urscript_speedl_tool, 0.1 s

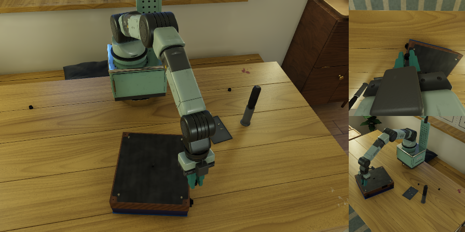R 99 753 429, 7 99 -16, -92 0 -39, 16. Camera 973, 3 73 68, 100 -5 0

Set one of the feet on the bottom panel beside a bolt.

speedl(in_tool([-0.009, 0.035, 0.076, -0.01, 0.01, 0.03]), a=5)
rq_move(255)
